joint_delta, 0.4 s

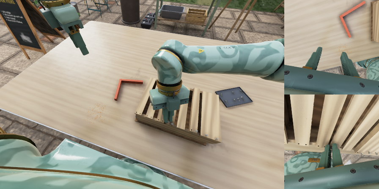R joints 109 9 -99 106 -104 112 30, 352 -26 98, -33 -22 -92, 49 -87 4, 6. L joints 148 66 -115 114 -109 119 -25, 451 331 245, -1 0 -100, -50 -86 1, 49. Torso joints 199. Base. Head 18 57. Camera 197 22 458, 52 17 -84, 31 -95 0

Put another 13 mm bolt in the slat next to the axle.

R500500500499500500499515 B500500500
